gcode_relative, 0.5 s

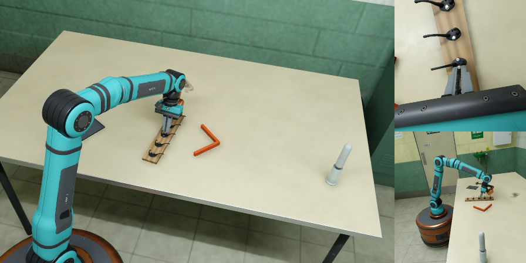R 714 4 34, -34 -10 -93, -29 96 0, 6. Base. Camera -185 -755 1199, 59 39 -71, 59 -80 5

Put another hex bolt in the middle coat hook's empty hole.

G91 G1 X-0.4 Y-0.2 Z-3.8 A0.0 B0.0 C0.0 S4.0
